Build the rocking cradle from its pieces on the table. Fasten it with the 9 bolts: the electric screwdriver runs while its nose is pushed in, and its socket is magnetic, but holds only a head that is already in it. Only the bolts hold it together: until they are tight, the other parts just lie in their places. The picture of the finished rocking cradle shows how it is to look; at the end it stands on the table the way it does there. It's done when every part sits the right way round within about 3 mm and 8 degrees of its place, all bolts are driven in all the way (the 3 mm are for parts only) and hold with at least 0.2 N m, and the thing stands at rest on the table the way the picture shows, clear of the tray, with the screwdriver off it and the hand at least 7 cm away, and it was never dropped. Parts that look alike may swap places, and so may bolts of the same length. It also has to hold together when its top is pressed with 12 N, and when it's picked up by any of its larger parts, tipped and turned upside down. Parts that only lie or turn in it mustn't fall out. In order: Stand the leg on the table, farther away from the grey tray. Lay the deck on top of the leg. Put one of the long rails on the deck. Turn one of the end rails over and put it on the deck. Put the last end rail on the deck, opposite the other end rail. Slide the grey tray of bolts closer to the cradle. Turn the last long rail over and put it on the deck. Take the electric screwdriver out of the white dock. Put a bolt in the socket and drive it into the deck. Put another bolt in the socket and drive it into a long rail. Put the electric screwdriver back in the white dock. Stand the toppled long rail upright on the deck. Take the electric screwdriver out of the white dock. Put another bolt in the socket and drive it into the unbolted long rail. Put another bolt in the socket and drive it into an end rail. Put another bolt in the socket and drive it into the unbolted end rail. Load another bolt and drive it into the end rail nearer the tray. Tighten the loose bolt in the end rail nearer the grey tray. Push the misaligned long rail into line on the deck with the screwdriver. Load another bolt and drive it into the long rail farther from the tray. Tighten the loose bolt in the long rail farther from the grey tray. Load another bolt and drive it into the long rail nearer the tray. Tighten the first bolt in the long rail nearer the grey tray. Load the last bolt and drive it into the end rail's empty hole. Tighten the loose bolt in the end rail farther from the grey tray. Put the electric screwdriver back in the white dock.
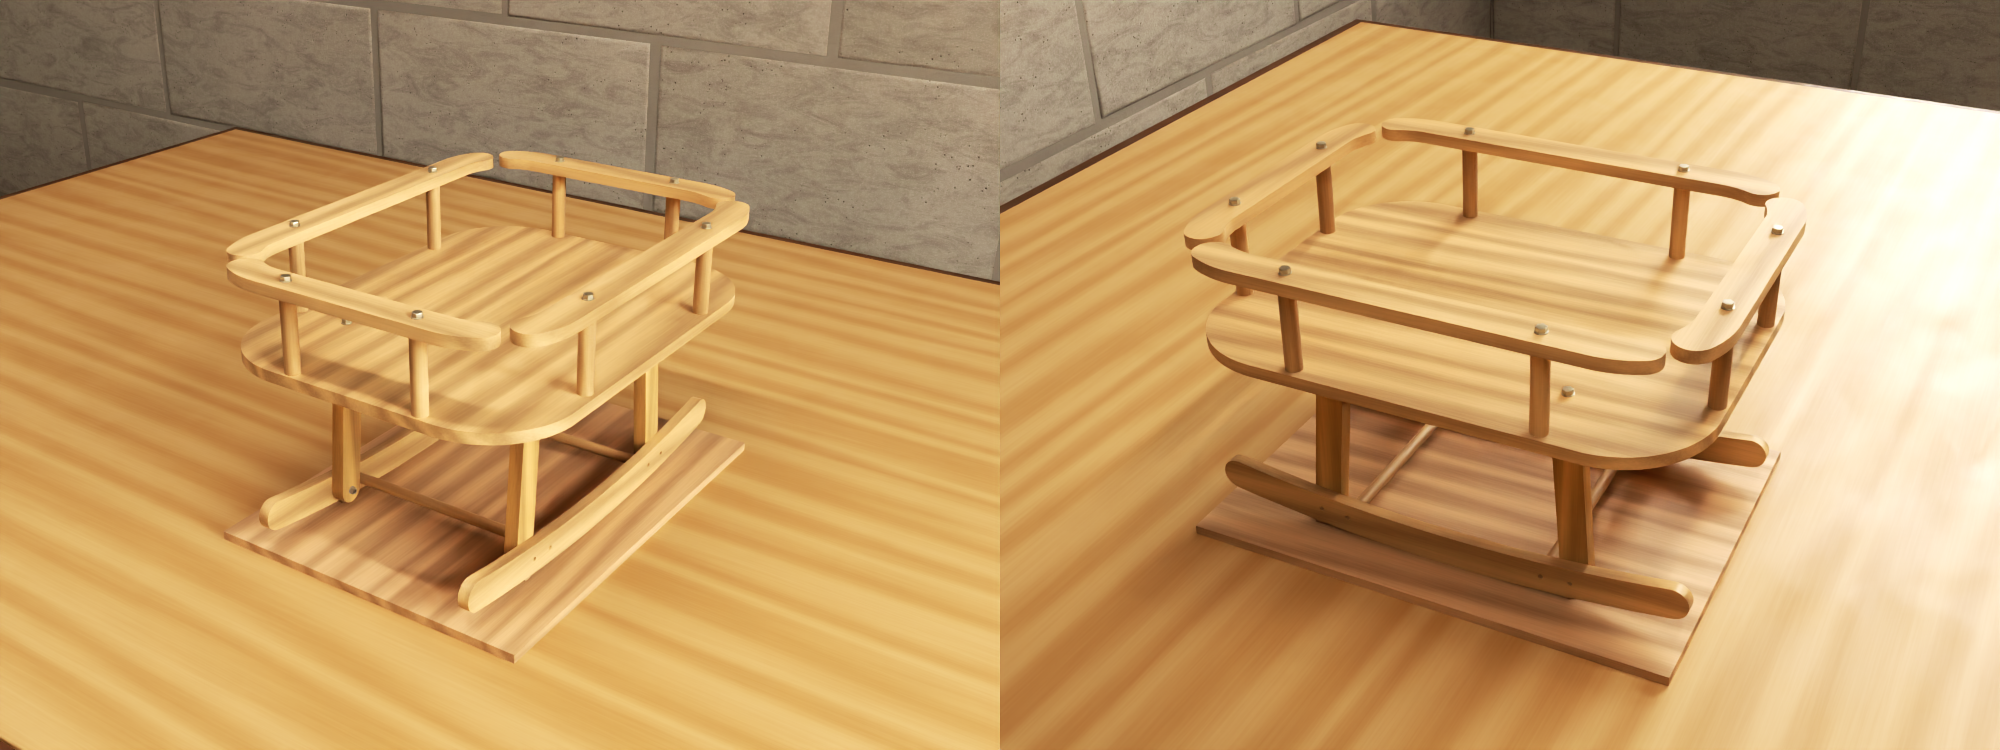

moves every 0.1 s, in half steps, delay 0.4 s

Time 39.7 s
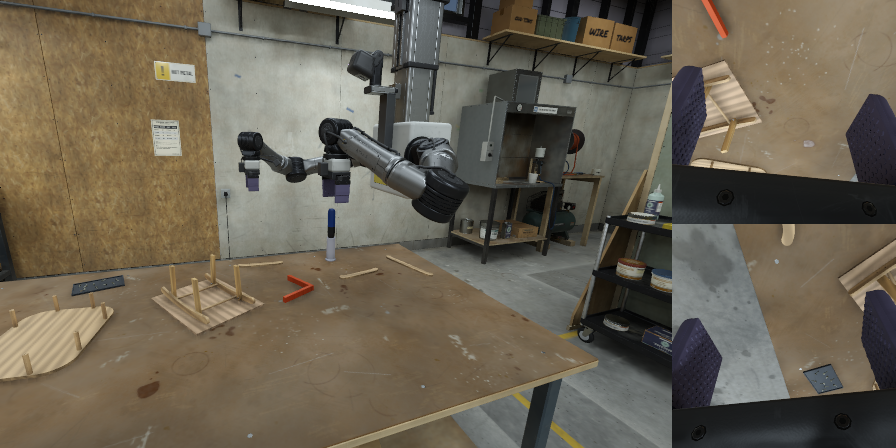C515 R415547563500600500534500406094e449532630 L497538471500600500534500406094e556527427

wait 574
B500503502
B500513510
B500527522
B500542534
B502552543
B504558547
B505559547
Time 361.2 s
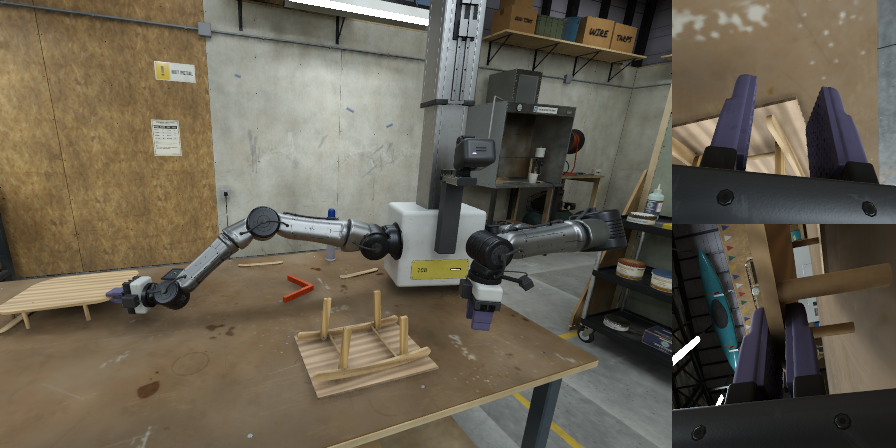C515 R336610458400506507506600500007e440563491 L582600413500600501485501401035e660548436

R554498488501504501500
R557498491501504501500
R558498495
R558498498
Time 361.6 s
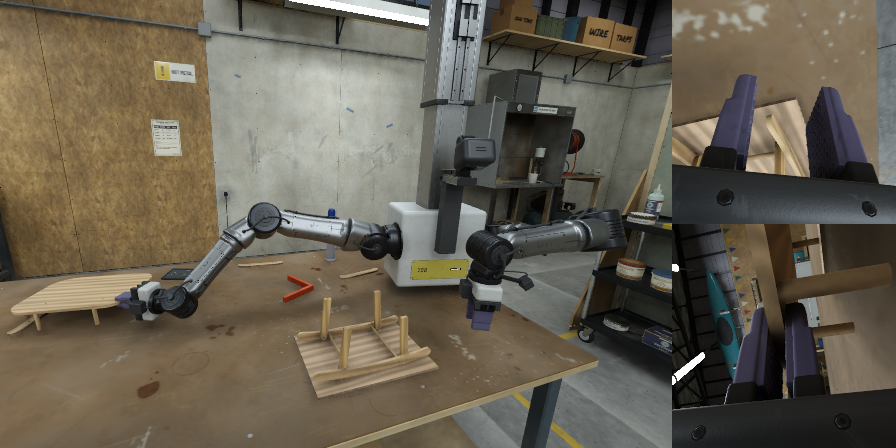C515 R348611452402506517506600499007e441560489 L582600413500600501485501401035e660548436

R558498501
R558498501500498503500e514470498
R555500507
R553502511500496503500
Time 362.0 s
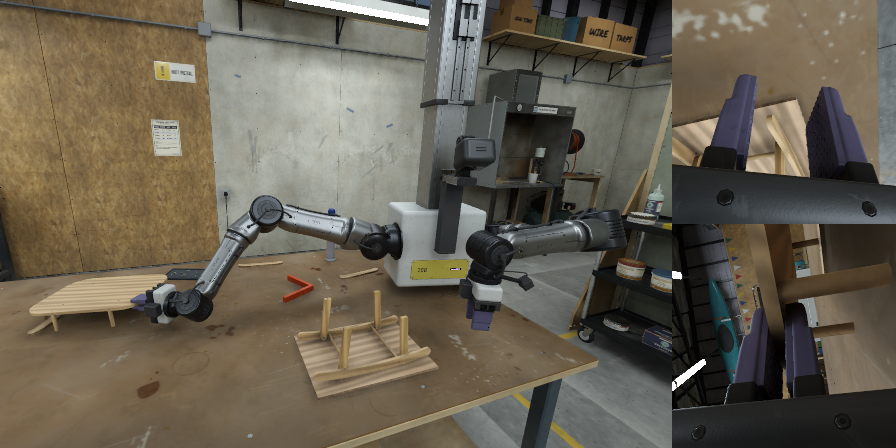C515 R361610450402506520506600499007e442554489 L582600413500600501485501401035e660548436

R552500512
R552500512501496501500
R552500512501494501500
R555500512501494501500
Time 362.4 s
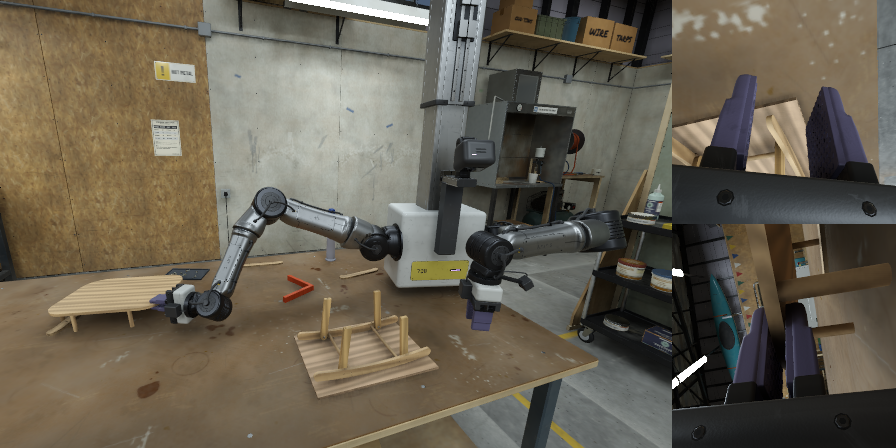C515 R374611450402506519505600499007e445548489 L582600413500600501485501401035e660548436

R557500515500494500500
R557498518500494500500
R557498521500492500500e515472502
R556498519501492501500
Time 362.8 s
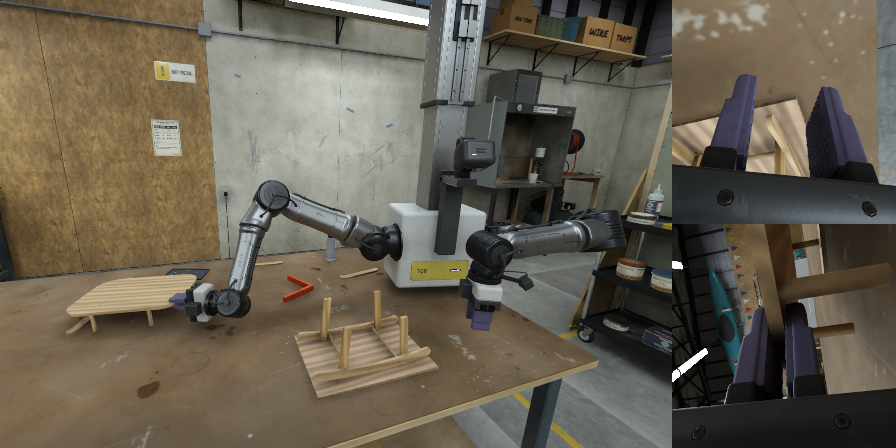C515 R384611453401505516505600499007e447543491 L582600413500600501485501401035e660548436

R553498522501492501500
R553498525500492500500
R548498526500490503500
R541500524501492501500
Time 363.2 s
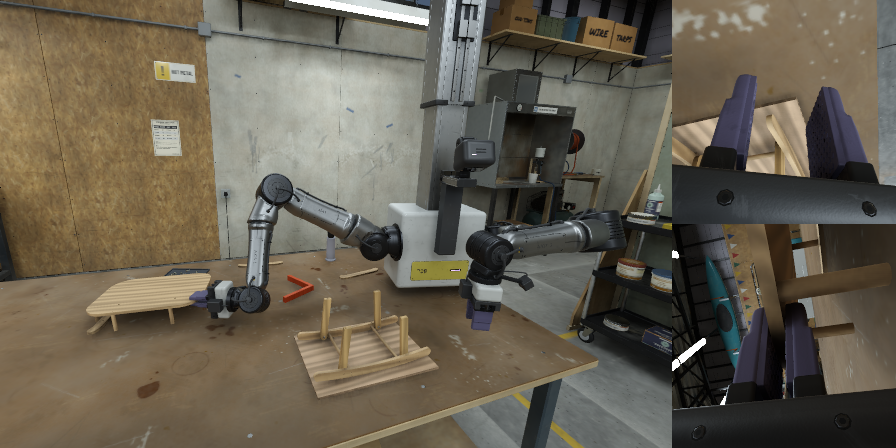C515 R398611457401506510506600499007e449538492 L582600413500600501485501401035e660548436

R532498520501494501500
R522498515501496501500
R512498508
hold
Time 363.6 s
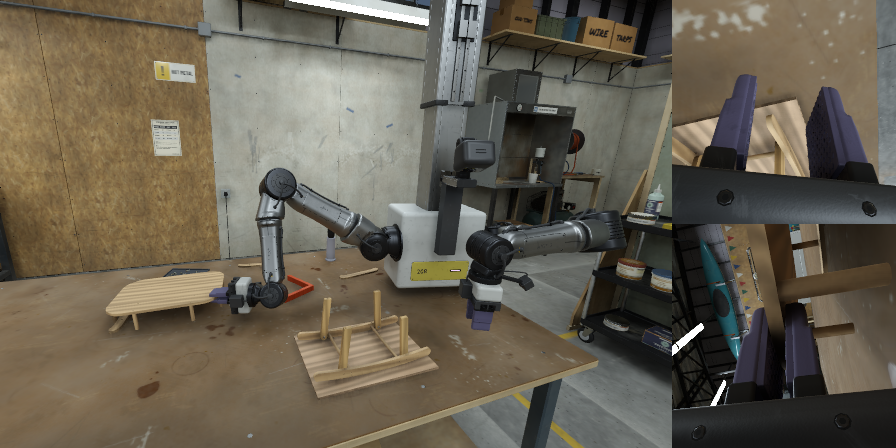C515 R409611462400506503506600500007e452534493 L582600413500600501485501401035e660549436

hold
hold
hold
R499500501499500501500
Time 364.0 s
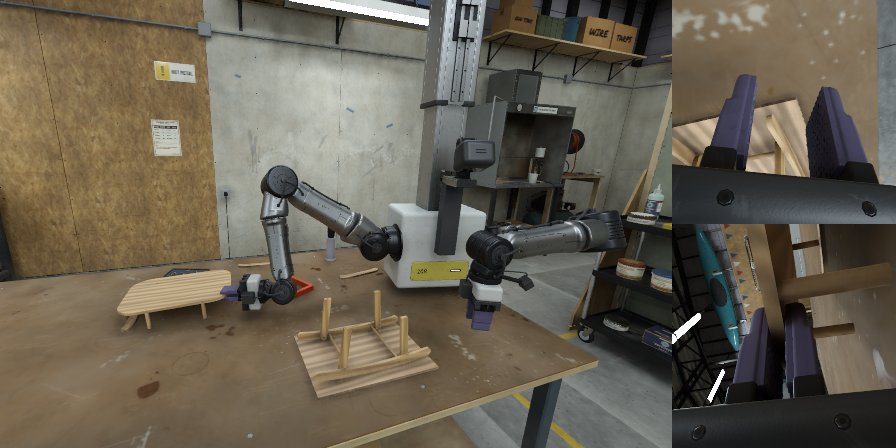C515 R414611465400506499506600500007e452532494 L582600413500600501485501401035e660549436

hold
hold
R499498499501500501500
hold
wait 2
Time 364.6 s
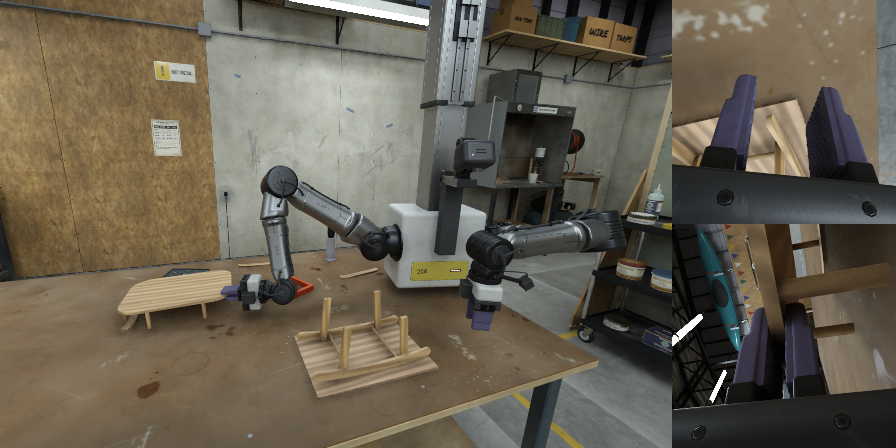C515 R414611465400506499506600500007e452532494 L582600413500600501485501401035e660549436

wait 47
R497494500
R497484500
R496474498
R496472498
R496476498e513480499
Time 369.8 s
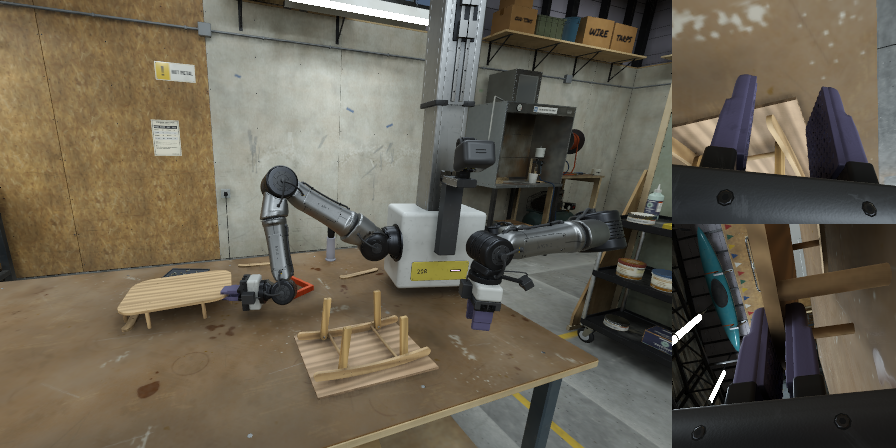C515 R414611465400506499506600500007e452532494 L582600413500600501485501401035e660549436

hold
R499494499
hold
R499498499500500506500
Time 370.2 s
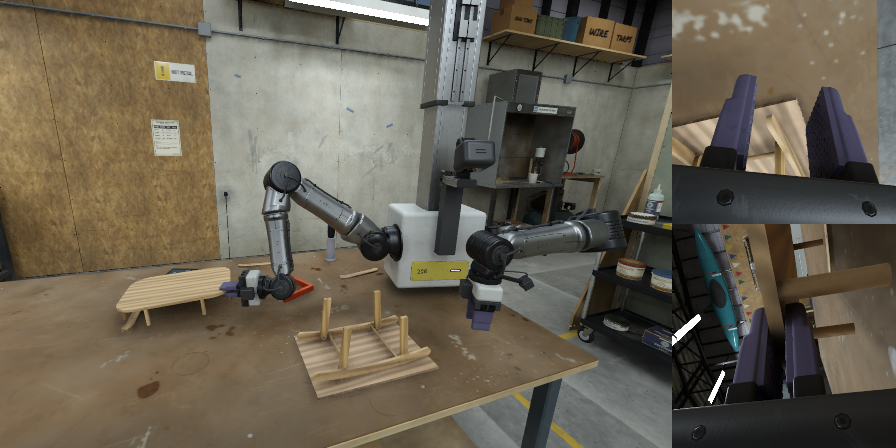C515 R414607465400507499507600500007e455528496 L582600413500600501485501401035e660549436

hold
hold
R499496501
hold
